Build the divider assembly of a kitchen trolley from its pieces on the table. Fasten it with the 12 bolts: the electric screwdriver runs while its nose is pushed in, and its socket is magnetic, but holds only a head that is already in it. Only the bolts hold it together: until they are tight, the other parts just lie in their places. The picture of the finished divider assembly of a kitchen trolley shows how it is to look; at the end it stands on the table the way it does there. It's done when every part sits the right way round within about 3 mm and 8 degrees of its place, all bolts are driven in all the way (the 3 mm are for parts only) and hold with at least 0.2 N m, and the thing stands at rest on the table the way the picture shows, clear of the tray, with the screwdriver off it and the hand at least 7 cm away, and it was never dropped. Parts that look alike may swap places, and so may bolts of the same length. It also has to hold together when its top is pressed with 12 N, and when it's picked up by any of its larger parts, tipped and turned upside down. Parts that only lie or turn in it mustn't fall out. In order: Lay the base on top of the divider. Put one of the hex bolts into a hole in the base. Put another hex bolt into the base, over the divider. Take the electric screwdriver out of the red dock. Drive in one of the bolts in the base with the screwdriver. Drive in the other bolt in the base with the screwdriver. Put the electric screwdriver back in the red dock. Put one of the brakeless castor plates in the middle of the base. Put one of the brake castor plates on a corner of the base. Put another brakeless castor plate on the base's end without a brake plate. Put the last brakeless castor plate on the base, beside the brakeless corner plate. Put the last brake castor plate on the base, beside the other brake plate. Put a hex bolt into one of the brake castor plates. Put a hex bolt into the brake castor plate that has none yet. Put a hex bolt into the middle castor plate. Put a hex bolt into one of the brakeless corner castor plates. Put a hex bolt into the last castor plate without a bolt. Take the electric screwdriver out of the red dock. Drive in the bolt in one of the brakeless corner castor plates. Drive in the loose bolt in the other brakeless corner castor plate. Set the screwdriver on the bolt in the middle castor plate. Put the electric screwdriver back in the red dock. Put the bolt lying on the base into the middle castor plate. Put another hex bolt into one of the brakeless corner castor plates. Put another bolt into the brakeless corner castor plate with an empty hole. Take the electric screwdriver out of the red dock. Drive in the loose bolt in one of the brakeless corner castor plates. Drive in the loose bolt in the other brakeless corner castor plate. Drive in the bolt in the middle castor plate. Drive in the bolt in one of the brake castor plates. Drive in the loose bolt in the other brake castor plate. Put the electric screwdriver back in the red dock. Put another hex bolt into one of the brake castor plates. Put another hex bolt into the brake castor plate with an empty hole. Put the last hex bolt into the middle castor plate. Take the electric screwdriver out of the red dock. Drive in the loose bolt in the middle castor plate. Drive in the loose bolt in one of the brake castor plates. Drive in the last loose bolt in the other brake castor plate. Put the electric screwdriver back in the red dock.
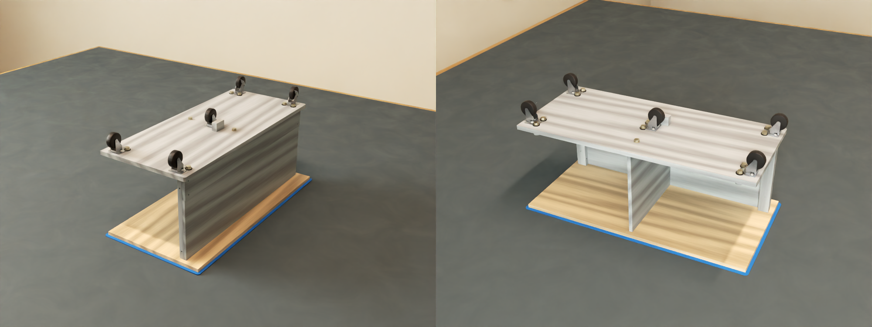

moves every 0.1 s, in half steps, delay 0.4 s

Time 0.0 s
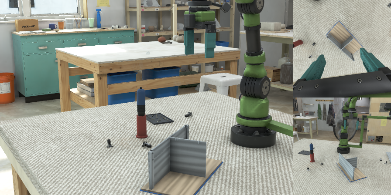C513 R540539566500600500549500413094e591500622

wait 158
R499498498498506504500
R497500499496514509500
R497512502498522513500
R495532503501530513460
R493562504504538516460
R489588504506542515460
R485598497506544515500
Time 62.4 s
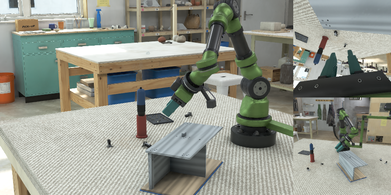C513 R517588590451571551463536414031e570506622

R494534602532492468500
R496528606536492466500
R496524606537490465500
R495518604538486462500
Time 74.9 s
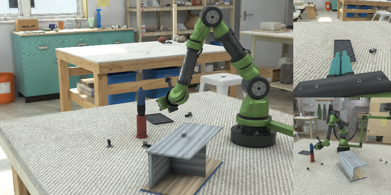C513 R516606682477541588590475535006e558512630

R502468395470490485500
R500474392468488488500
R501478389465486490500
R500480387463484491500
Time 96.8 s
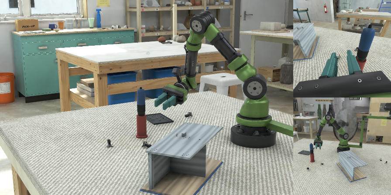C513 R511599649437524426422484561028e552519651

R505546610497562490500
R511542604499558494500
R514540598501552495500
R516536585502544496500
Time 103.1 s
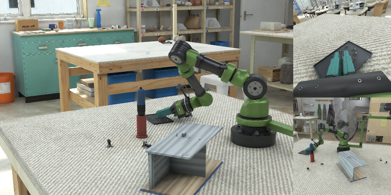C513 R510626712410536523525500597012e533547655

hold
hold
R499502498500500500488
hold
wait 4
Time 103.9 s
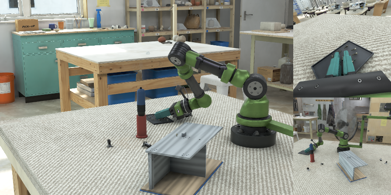C513 R509627712409535523525500597012e532549656

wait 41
R500500500
R502498499
R502494499
R500488500
R498480497502494499500
R495468482506482494500
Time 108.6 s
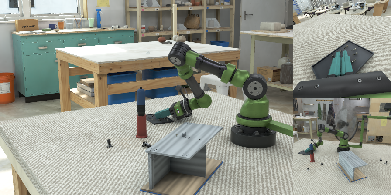C513 R509627712409535523525500597006e532549656

R491454464511468491500
R489440444515452489500
R490432430519440489500
R495430418523434492500
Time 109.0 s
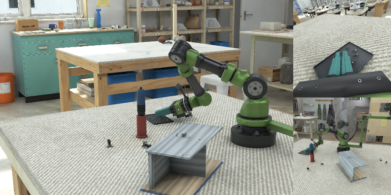C513 R509624711409536522523499597006e533546655

R498432409524432498500
R504438406524430502500
R507446404524430505500e552446477
R511452399524430509500
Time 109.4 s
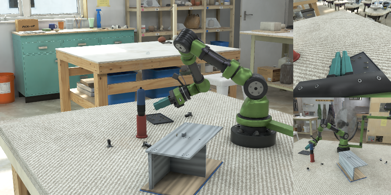C513 R507612700410542496490487599006e539534650

R515458397523430512500
R518464398522432515500
R519470397522432518500
R521474396523432519500
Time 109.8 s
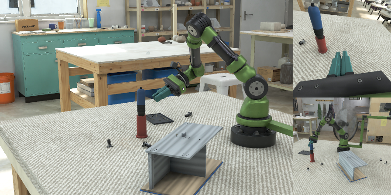C513 R508598680421547460443470577006e550519645

R523476399522432522500
R526478400520432523500
R528480399521434525500
R529482401519434526500
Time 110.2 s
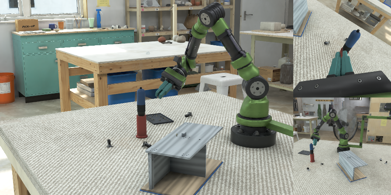C513 R511590657444549434419452533006e562510640

R530484403519434526500
R530486403519436526500
R531486402520438528500
R530486404520438528500
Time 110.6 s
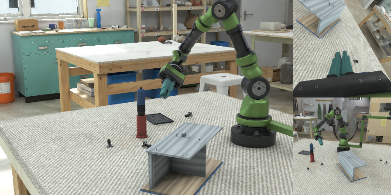C513 R517586635472555421425437482006e573504635

R530488407520438528500
R530490407521438529500
R530494407521438529500
R529498410521438529500
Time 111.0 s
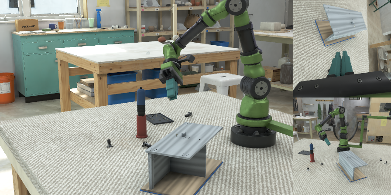C513 R523582613499565424458431441006e583501632

R528502412522440531500
R527508413521440532500
R526514416521440532500
R523520420521440532500
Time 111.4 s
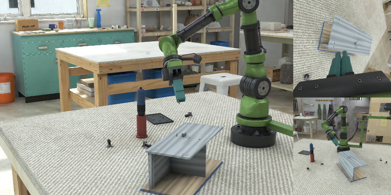C513 R530580592517579441507439421006e590500630

R519526425521442532500
R514532432520446530500
R511534443519452529500
R508532454514460524500e499510457
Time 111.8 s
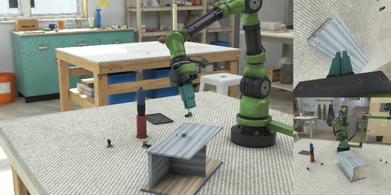C513 R536582572519592465556461427006e590500625

R506530467511470519500
R503524477508478514500
R502516487505484509500
R501508495
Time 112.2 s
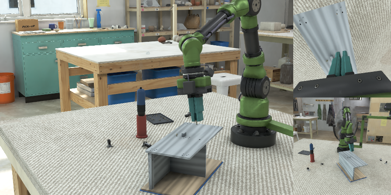C513 R539589557507599486588487454006e587502616

hold
R500500500
hold
hold
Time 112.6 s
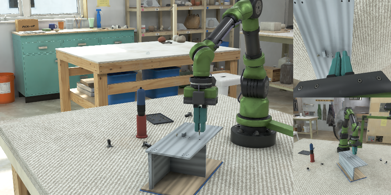C513 R540594552498600493596500471006e587504610

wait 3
R500502500
R500508500
R500512500
R500510500
R500506500
R500504500
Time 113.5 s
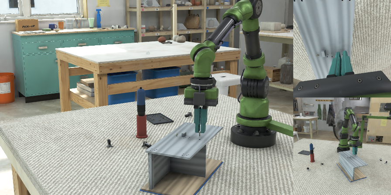C513 R540595552497600493596500472006e587504610

hold
R500502500
R500502500
R500504500
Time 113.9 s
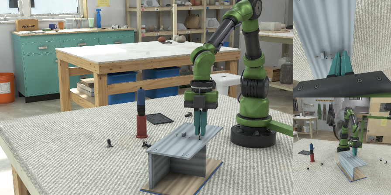C513 R540597552498600493596500472006e586504609

hold
R500502500
R500502500
hold
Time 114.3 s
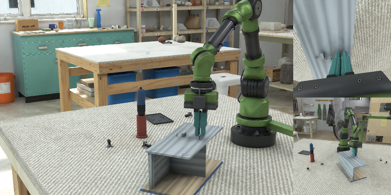C513 R540597552497600493596500472006e586504609

hold
hold
hold
hold
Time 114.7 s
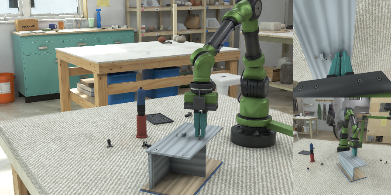C513 R540598552498600493596500472006e586505608

R501502502
hold
R501504502
hold
R500504500
R500506500
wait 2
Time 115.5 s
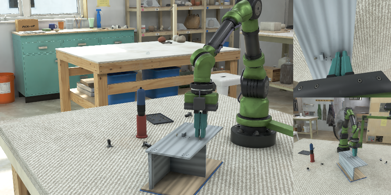C513 R540598552497600493596500472006e586505609

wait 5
R498504501
R497502499
R498502497
R500502496
R502502499501500502500
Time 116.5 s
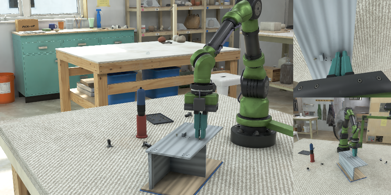C513 R540599552497600493596500471006e586505608

R503502501
hold
R502502503
R499502503
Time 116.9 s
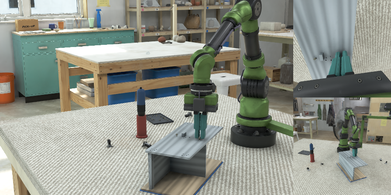C513 R540599551498600494596501471006e586505608

hold
R498502501
R497502499
R499502498
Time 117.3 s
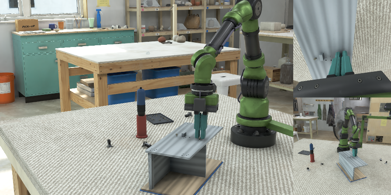C513 R540599551496600493596501472006e586505608

hold
R502502499
R503504501
hold
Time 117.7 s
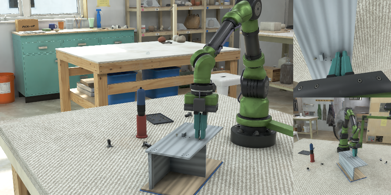C513 R540599551497600494596501471006e586505608

R500504500
hold
hold
hold
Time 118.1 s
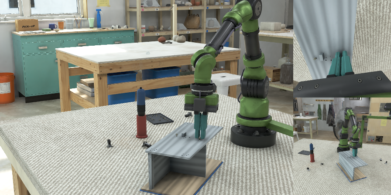C513 R540599551496600493596502472006e586505608

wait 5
R500502500500500500514
R500502500500500500506
hold
hold
hold
hold
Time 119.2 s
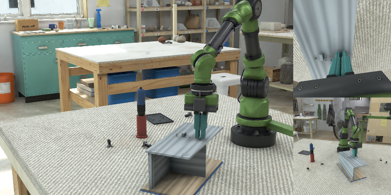C513 R540599551497600493596501471006e586505608

hold
R500496500
R500490500
R500486500
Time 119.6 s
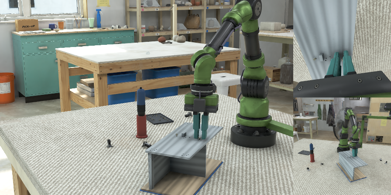C513 R540599551497600493596501471012e586505608

R500482500
R500476500
R498472501
R498480501
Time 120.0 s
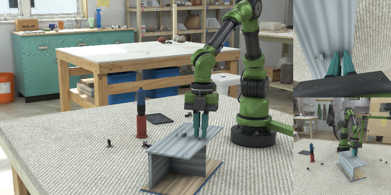C513 R540598552497600493596501471012e586505608

hold
hold
hold
hold
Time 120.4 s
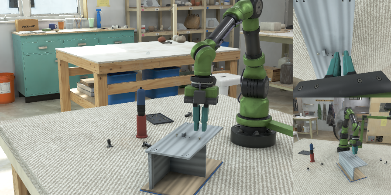C513 R540593552497600493596501472012e587504610

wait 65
R498492504501496502500
R494480510500490504500
R488468528500484509500
R484460548506480510540
R476464571513476511540
R469476591521476513540
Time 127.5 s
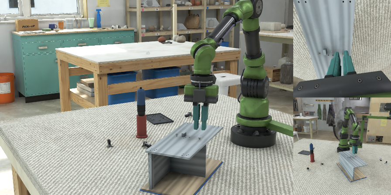C513 R540592552497600494596502473012e587504611

R466488602529478514540
R464496606533480513540
R460504608535482512531
R459510609539484512500
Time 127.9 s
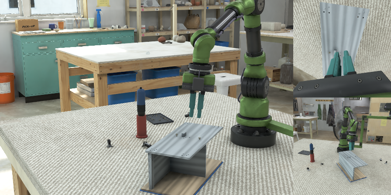C513 R536584562490599497599510488012e591501619

R455512606542486513500
R451514604544486512500
R445516601547486510500
R439518595551488508500
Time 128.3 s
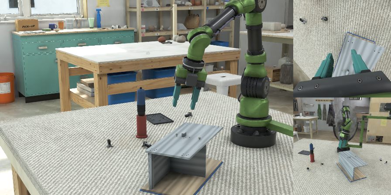C513 R529583585479596517598520507056e594500625

R438524589550490506500
R438532586547494501500
R443540578540498498500
R453544571534500495500
